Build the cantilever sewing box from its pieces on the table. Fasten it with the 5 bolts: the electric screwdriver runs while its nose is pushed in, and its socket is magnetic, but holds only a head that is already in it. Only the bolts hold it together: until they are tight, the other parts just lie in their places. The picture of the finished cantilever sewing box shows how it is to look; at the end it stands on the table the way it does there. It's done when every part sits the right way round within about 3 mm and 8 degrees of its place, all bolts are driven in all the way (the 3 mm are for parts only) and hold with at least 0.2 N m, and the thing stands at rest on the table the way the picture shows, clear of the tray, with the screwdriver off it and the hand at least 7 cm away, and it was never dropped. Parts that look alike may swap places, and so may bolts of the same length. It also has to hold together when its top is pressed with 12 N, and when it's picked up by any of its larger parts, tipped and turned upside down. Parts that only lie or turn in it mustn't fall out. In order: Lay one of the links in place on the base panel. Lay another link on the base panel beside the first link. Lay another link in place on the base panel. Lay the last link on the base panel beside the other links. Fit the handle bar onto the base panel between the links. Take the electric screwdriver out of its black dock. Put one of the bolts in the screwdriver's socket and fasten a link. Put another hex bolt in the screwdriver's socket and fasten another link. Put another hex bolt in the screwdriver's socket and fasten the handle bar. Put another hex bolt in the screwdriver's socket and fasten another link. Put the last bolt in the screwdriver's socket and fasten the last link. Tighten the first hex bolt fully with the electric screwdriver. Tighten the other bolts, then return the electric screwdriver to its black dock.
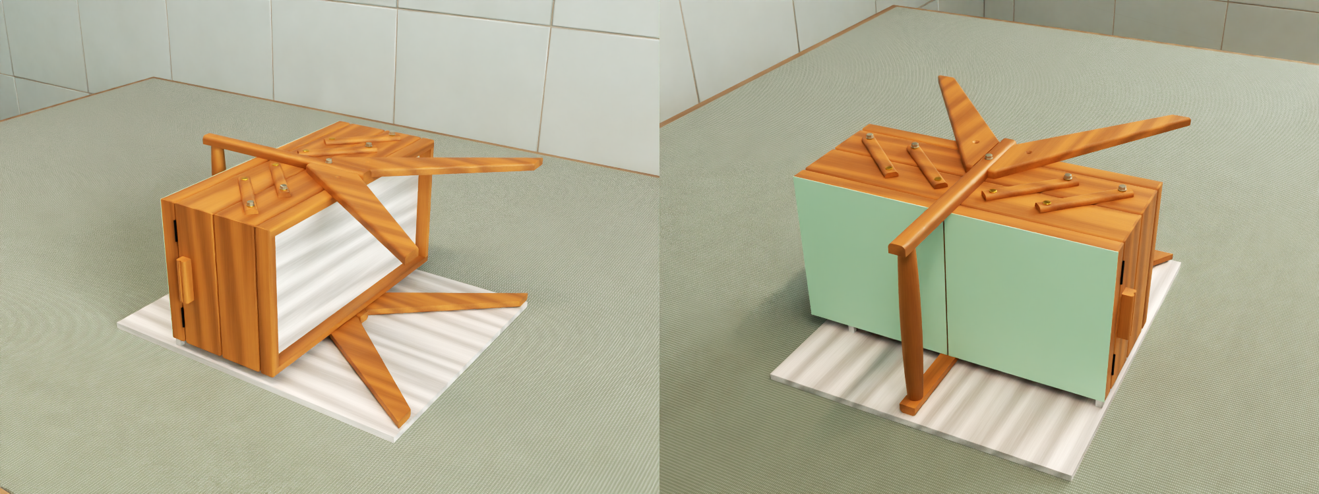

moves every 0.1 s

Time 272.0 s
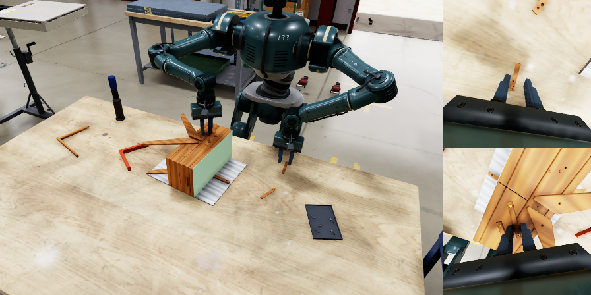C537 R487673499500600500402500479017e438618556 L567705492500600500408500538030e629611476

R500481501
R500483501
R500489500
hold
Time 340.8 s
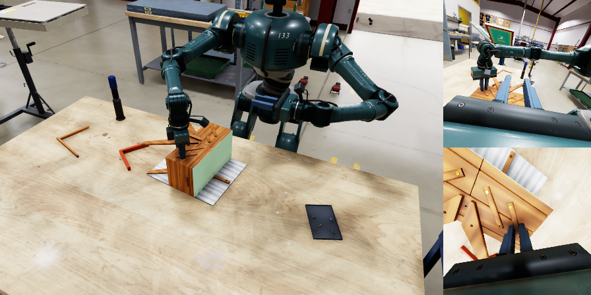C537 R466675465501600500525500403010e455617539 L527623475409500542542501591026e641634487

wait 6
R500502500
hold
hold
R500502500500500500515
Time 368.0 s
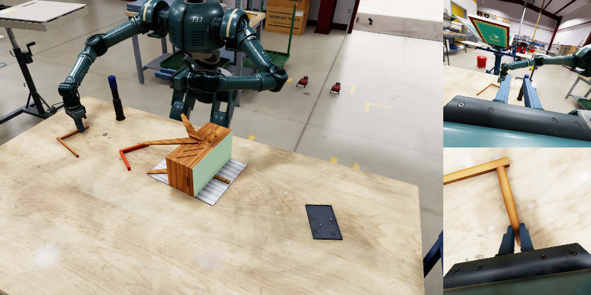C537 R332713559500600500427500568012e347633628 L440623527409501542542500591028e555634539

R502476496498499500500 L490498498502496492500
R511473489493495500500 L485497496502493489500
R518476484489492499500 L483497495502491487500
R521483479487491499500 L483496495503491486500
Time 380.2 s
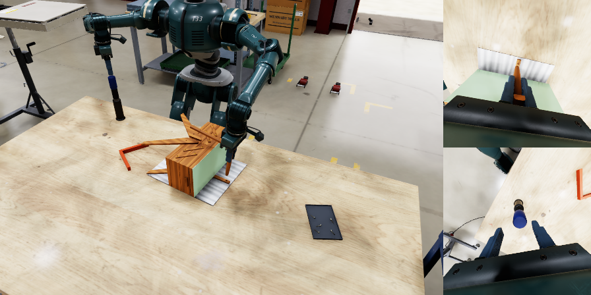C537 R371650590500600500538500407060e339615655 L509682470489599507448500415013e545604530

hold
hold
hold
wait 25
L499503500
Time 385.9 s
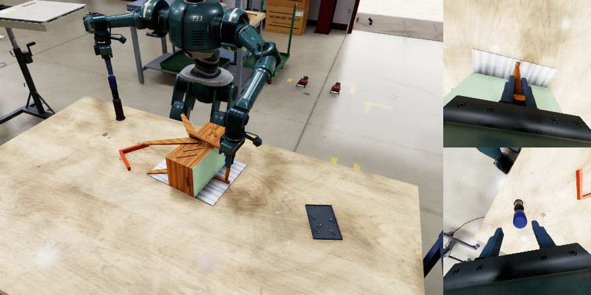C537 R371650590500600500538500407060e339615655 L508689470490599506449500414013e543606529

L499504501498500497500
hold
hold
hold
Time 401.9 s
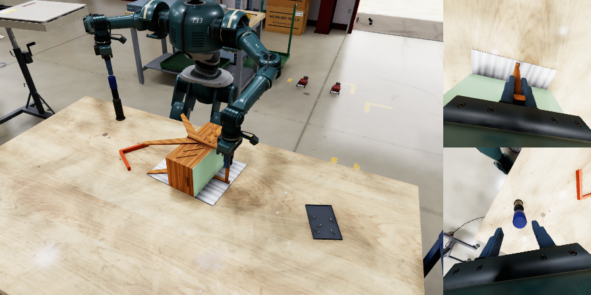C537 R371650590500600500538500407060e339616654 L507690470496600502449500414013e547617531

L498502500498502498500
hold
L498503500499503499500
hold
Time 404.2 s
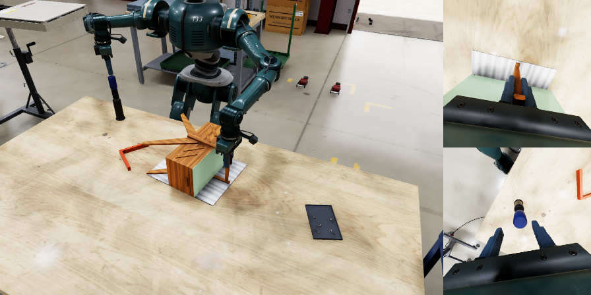C537 R371650590500600500538500407060e339615655 L507690470497600502448500414013e547621532

L498502500500498499500
L497502500499498499500
L497502501499499498500
hold
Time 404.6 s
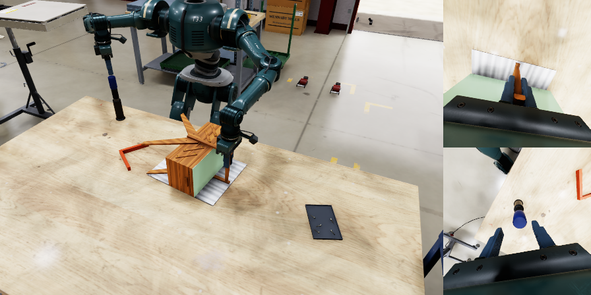C537 R371650590500600500538500407060e339615655 L507690470497600502450500413013e547621532

L497502501499501498500
hold
L497502501499502498500
L497503501499503498500
L497502501499503499500
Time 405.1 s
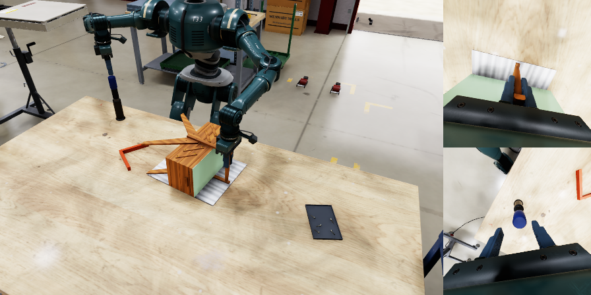C537 R371650590500600500538500407060e339615655 L507689470498600502449501414013e547621531

L497502501499503499500
L497502501499504499500
hold
L497503501499504499500
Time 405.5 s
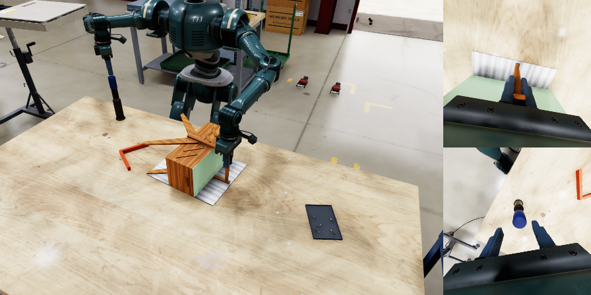C537 R371650590500600500538500407060e339615655 L507689470499600502447501415013e546620531

hold
L497502501
L497502501498501499500
L497502502498500499500
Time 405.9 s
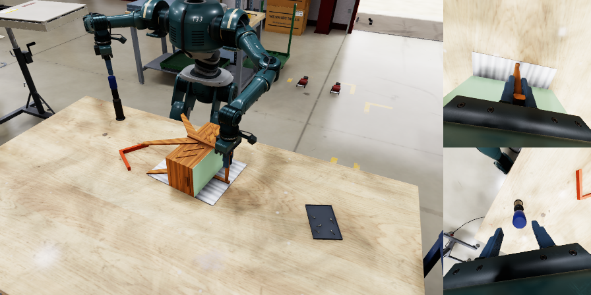C537 R371650590500600500538500407060e339615655 L507689470499600502446501416013e546620531

L497503502498499499500
L496503501499498499500
hold
hold
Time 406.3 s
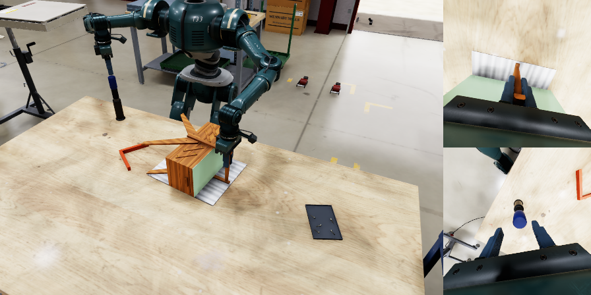C537 R371650590500600500538500407060e339615655 L507689470499600501448500415013e547620532

hold
hold
Le499513502
L496503501
L497503501
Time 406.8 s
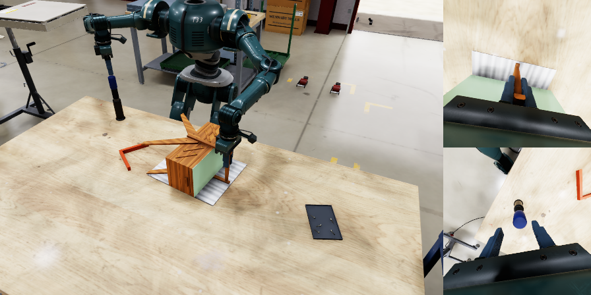C537 R371650590500600500538500407060e339616655 L507689470499600501448500415013e547623532

L498504500501499501500
L499503499502498502500
L498502500501498502500
L497501501500498501500
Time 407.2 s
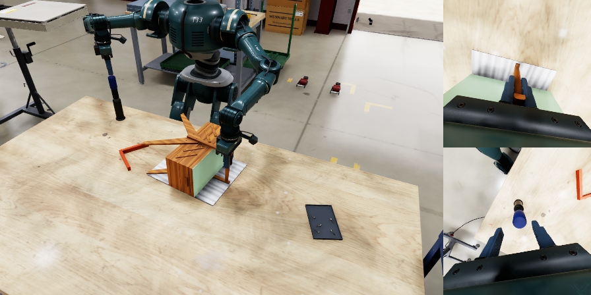C537 R371650590500600500538500407060e339616655 L507690470498600502450501414013e546624532

L497501501499499500500
L496501501499500499500
L496502501
L496502501499501499500
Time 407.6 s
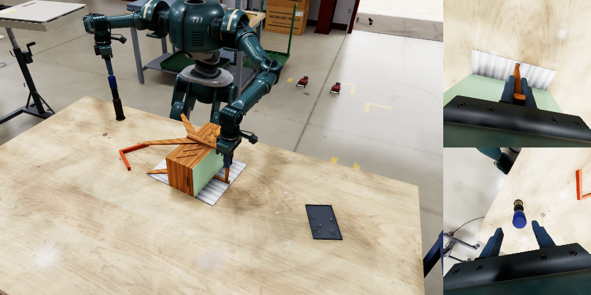C537 R371650590500600500538500407060e339616654 L507690470498600502451500413013e547624532

L496503501499502499500
L496502501499503499500
L496502501499504499500
L496502501499505499500
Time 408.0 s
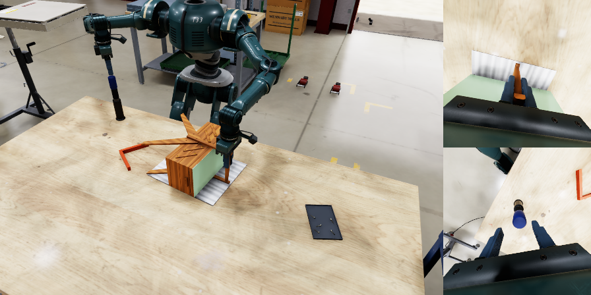C537 R371650590500600500538500407060e339616654 L507690470499600502449501414013e547624532

hold
L496502501499504499500
L496502501499505500500
L497502501499505500500
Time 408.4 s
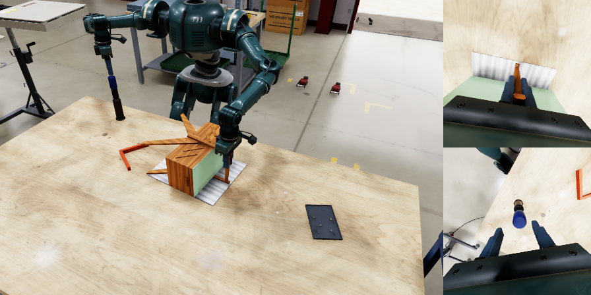C537 R371650590500600500538500407060e339616655 L507690470499600502445501416013e546624532

L497502502499504500500
hold
L496502502499500499500
L496502502499498499500
L496503502499497499500
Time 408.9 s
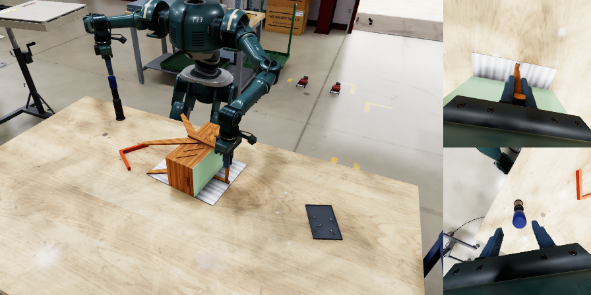C537 R371650590500600500538500407060e339616654 L507690470499600502446501416013e546624532

L496503502499497499500
hold
hold
hold
hold
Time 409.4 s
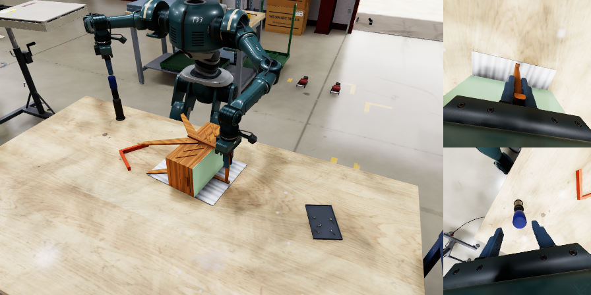C537 R371650590500600500538500407060e339616655 L507690470499600501448500415013e547624532

Le497509501
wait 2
L495504501499500499500
hold
L495504502499500498500
hold
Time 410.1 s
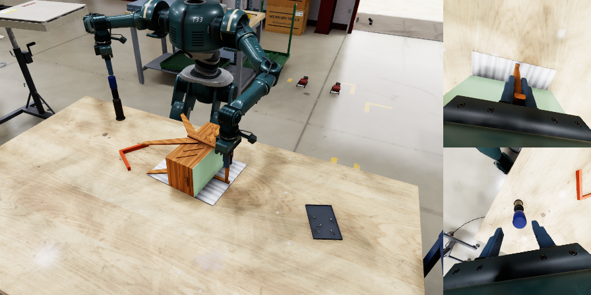C537 R371650590500600500538500407060e339615655 L507690470500600501448501415013e546625532

hold
L495504502498500498500
L494503502498500497500
hold
hold
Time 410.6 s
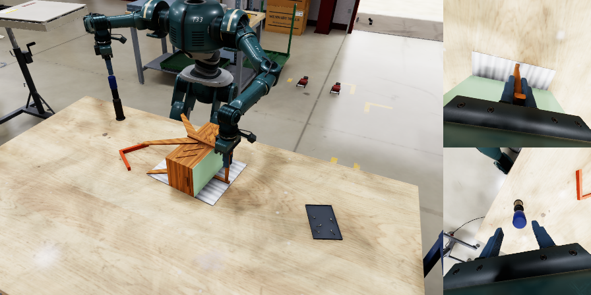C537 R371650590500600500538500407060e339615655 L507689470501600500448501415013e546625532

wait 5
L495505502499501499500
L495506502
hold
hold
hold
hold
L494505502
L494505502499501498500
hold
hold
hold
hold
Le500507502
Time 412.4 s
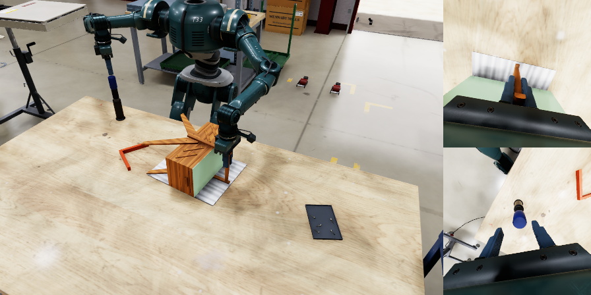C537 R371650590500600500538500407060e339615655 L507689470501600500448501415013e546625532

hold
L495504503
L495501503
L495497502499500499500
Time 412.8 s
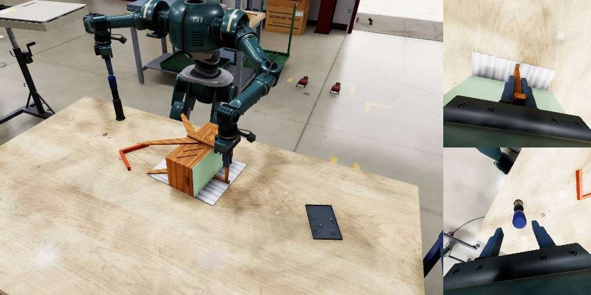C537 R371650590500600500538500407060e339615655 L507689470502600499448501415013e546626533

L496494502501500502500
L497491502503500506500
L501490500503500507500
L502492499503500506500
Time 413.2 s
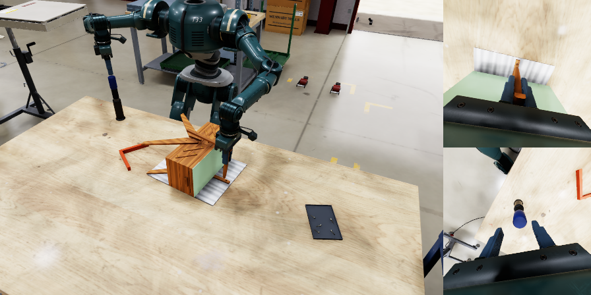C537 R371650590500600500537500407060e339615655 L506685471495600503448500415013e547625533

L501494499503500505500
L500495499502500504500
hold
hold
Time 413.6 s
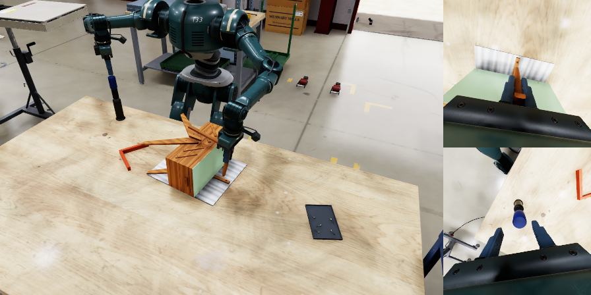C537 R371650590500600500538500407060e339615655 L507684470490599505448499415013e548625533

hold
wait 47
L502503499501500499500
L506508498500500498500
L506511498
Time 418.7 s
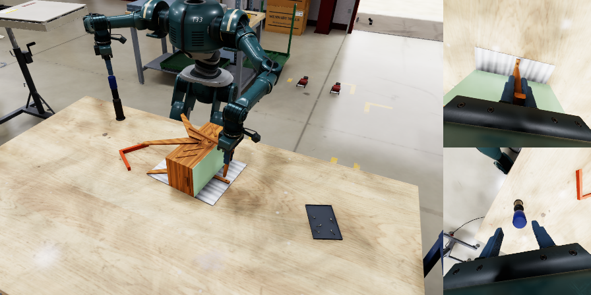C537 R371650590500600500538500407060e339615655 L507686470492599506448500415013e547625533

L504511499500500499500
L501507499
hold
L500500500
